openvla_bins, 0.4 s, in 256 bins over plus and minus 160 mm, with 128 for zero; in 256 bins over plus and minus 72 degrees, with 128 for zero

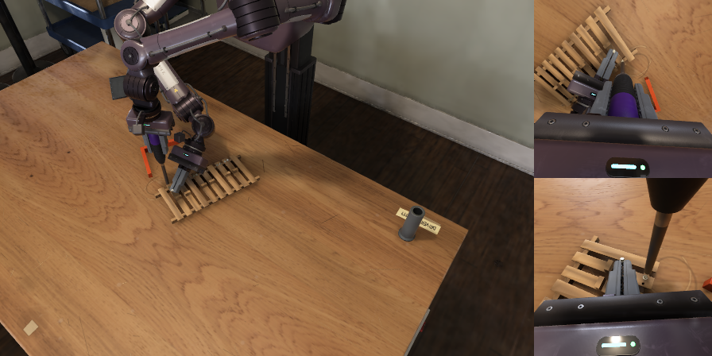R -280 32 1210, -41 91 -5, -87 -37 33, 2. L -305 -83 1110, -1 67 75, -99 -10 7, 31. Base. Camera 964, 1 -66 -75

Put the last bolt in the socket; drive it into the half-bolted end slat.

134 100 133 128 119 117 0 128 128 128 128 128 128 0 128 128 128
